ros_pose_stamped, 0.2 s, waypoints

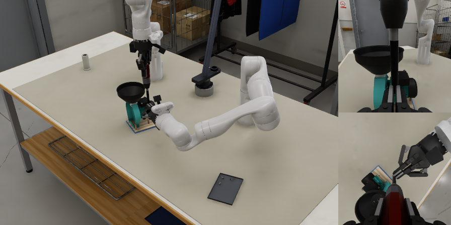R 460 80 340, -1 1 -100, 87 50 0, 30. L 466 101 166, -34 -93 -12, -94 34 0, 2. Camera 1416 1238 1095, -57 -61 -54, -71 70 -4
right_pose: {position: {x: 0.4597, y: 0.0797, z: 0.3396}, orientation: {x: -0.500, y: -0.866, z: -0.001, w: 0.004}}
right_gripper: {position: 0.0299}
left_pose: {position: {x: 0.4655, y: 0.1010, z: 0.1664}, orientation: {x: 0.430, y: -0.614, z: 0.379, w: 0.543}}
left_gripper: {position: 0.0019}

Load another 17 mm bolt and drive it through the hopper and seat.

right_pose: {position: {x: 0.4592, y: 0.0797, z: 0.3394}, orientation: {x: -0.489, y: -0.873, z: -0.002, w: 0.003}}
right_gripper: {position: 0.0192}
left_pose: {position: {x: 0.4656, y: 0.1011, z: 0.1670}, orientation: {x: 0.429, y: -0.613, z: 0.381, w: 0.544}}
left_gripper: {position: 0.0002}
